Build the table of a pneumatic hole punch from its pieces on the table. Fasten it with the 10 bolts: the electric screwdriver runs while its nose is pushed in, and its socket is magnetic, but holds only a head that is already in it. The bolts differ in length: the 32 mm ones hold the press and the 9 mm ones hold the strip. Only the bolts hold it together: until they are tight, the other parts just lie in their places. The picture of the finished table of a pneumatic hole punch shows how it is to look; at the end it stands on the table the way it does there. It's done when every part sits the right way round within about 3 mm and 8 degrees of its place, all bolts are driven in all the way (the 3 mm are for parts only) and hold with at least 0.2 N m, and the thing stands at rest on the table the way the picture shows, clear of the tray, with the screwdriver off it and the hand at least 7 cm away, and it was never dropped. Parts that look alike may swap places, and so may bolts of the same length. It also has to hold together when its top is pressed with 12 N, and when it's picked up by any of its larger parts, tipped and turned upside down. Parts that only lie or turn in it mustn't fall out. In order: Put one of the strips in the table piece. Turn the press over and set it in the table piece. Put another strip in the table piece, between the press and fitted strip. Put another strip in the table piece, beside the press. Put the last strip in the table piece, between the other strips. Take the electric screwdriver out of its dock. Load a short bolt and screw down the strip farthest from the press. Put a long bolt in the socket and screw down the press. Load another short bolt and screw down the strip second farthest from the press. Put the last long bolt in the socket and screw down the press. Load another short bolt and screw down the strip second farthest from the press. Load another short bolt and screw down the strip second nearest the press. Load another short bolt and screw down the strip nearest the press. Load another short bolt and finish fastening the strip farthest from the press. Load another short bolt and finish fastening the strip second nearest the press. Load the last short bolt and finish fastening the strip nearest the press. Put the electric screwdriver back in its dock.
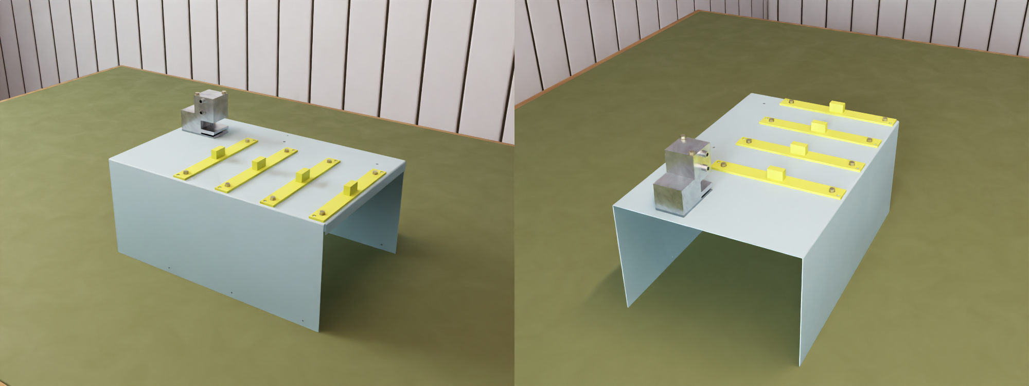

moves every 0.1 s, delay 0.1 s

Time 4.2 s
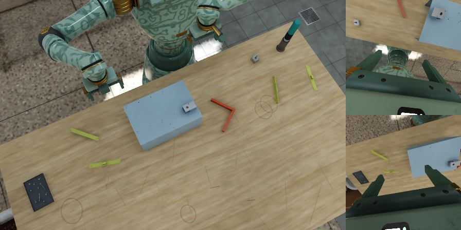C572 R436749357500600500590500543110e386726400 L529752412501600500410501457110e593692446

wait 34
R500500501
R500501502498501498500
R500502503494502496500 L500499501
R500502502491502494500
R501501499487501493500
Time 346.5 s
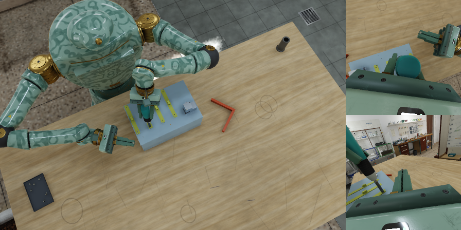C572 R459786315599503483483500401002e336761318 L472772340497587451400502509033e533752396

hold
hold
hold
hold
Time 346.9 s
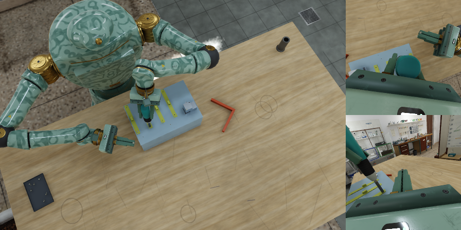C572 R459786315599503483483500401002e336761318 L472772340497587451400502509033e533752396

hold
hold
hold
hold
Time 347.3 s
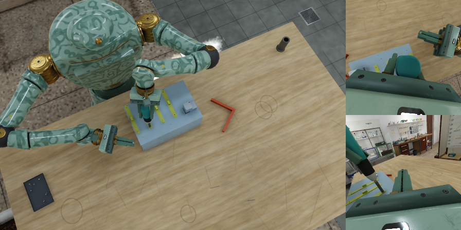C572 R459786315599503483483500401002e336761318 L472772340497587451400502509033e533752396

hold
hold
hold
hold
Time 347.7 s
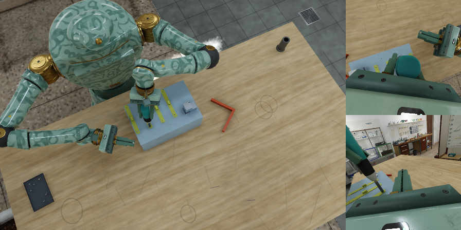C572 R459786315599503483483500401002e336761318 L472772340497587451400502509033e533752396

hold
hold
hold
hold
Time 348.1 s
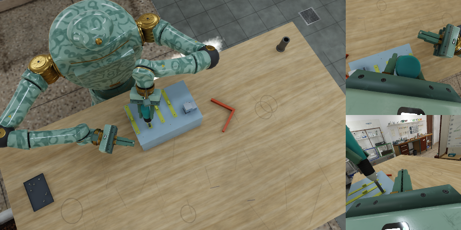C572 R459786315599503483483500401002e336761318 L472772340497587451400502509033e533752396

hold
hold
hold
hold
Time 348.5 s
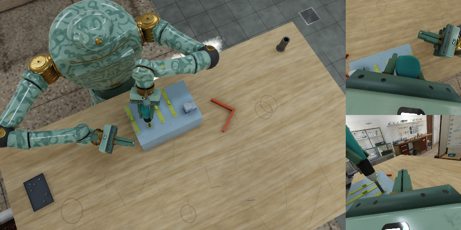C572 R459786315599503483483500401002e336761318 L472772340497587451400502509033e533752396

hold
hold
hold
hold
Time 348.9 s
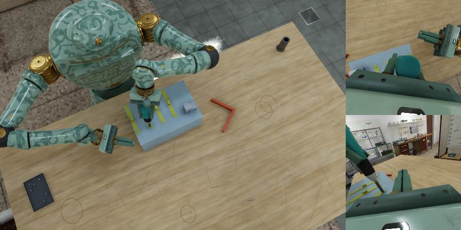C572 R459786315599503483483500401002e336761318 L472772340497587451400502509033e533752396

hold
hold
hold
hold
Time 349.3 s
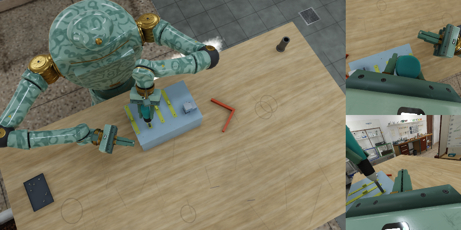C572 R459786315599503483483500401002e336761318 L472772340497587451400502509033e533752396

hold
hold
hold
hold
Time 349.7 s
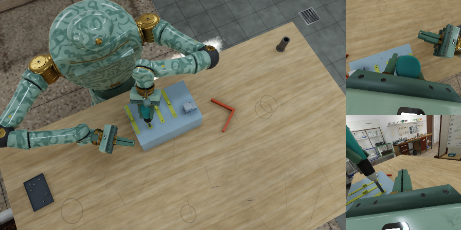C572 R459786315599503483483500401002e336761318 L472772340497587451400502509033e533752396

hold
hold
hold
hold
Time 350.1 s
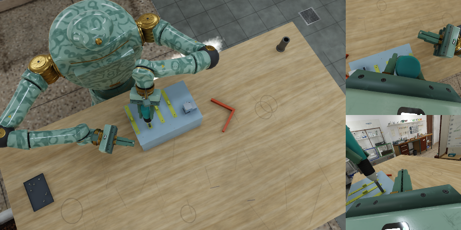C572 R459786315599503483483500401002e336761318 L472772340498587451400502509033e533751396

hold
L498505499
L498503499
hold
